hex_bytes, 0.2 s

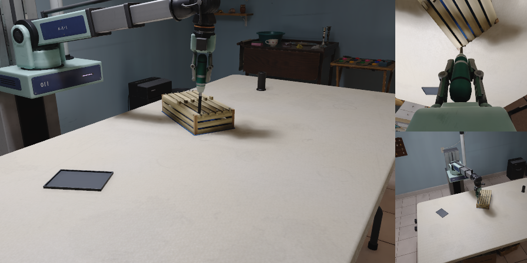R 10 249 1183, -6 100 4, 99 7 -16, 30. Base. Camera 449, 0 35 94, 100 1 0

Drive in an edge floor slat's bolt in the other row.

7ED7DD8017C98097FEFED800800800
